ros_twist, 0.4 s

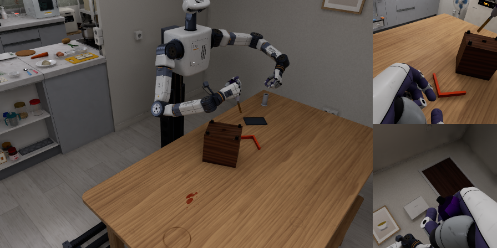R 497 -104 419, -31 95 10, 86 23 46, 0, tips 35 64 103, 20 37 68, 6 36 68, -9 32 64, -21 30 62. L 501 241 272, -41 -58 -71, -82 58 0, 5, tips 18 -33 107, 18 -61 108, 6 -44 74, -10 -41 66, -22 -39 59. Base. Camera 1310 -1392 1065, -57 63 -53, 73 69 2

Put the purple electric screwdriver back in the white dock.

right_twist: {linear: {x: -0.079, y: 0.201, z: 0.004}, angular: {x: -0.12, y: 0.13, z: 0.30}}
right_gripper: {position: 0.000}
right_thumb: {thumb_x: 0.000, thumb_y: 0.000, thumb_z: 0.000}
right_index: {index_x: 0.000, index_y: 0.000, index_z: 0.000}
right_middle: {middle_x: 0.000, middle_y: 0.000, middle_z: 0.000}
right_ring: {ring_x: 0.000, ring_y: 0.000, ring_z: 0.000}
right_little: {little_x: 0.000, little_y: 0.000, little_z: 0.000}
left_twist: {linear: {x: 0.000, y: 0.000, z: 0.000}, angular: {x: 0.00, y: 0.00, z: 0.00}}
left_gripper: {position: 0.005}
left_thumb: {thumb_x: 0.000, thumb_y: 0.000, thumb_z: 0.000}
left_index: {index_x: 0.000, index_y: 0.000, index_z: 0.000}
left_middle: {middle_x: 0.000, middle_y: 0.000, middle_z: 0.000}
left_ring: {ring_x: 0.000, ring_y: 0.000, ring_z: 0.000}
left_little: {little_x: 0.000, little_y: 0.000, little_z: 0.000}
cmd_vel: {linear: {x: 0.000, y: 0.000}, angular: {z: 0.000}}
